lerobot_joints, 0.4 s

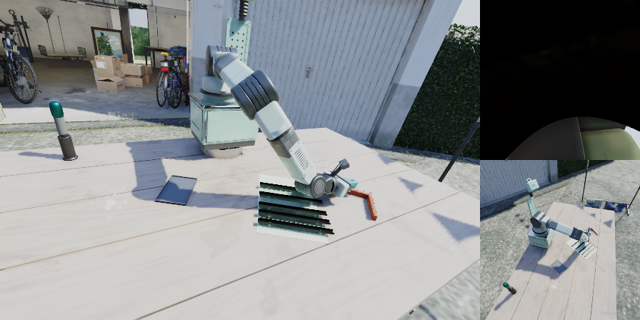R joints 11 92 39 83 67 43 17, 463 328 46, 0 98 -19, -100 0 0, 5. Camera 861 -373 451, -77 43 -47, 43 90 11
{"j1.pos": 10.9, "j2.pos": 92.2, "j3.pos": 39.2, "j4.pos": 83.5, "j5.pos": 67.2, "j6.pos": 42.6, "j7.pos": 17.3, "grip.pos": 6}

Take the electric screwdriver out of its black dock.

{"j1.pos": 10.9, "j2.pos": 92.2, "j3.pos": 39.2, "j4.pos": 83.5, "j5.pos": 67.2, "j6.pos": 42.6, "j7.pos": 17.3, "grip.pos": 17}
